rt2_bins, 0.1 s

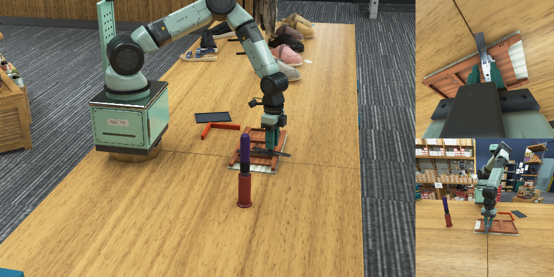R 501 34 66, 0 1 -100, -29 -96 -1, 26. Camera 688 -1697 901, -21 88 -43, 97 23 -1

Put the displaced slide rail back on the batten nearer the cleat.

0 128 128 128 128 128 128 184
